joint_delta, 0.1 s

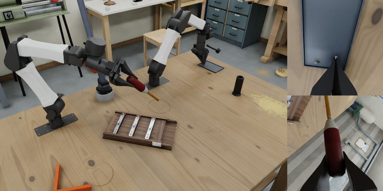R joints 47 -23 121 11 96 42, 319 -11 261, 72 61 -33, -33 73 60, 35. L joints -94 34 84 62 89 87, 78 711 18, 1 0 -100, 2 -100 0, 2. Camera 1027 -464 782, -67 47 -58, 59 81 -2

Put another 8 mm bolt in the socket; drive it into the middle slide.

R514529519426491474495 L505489489522500499498
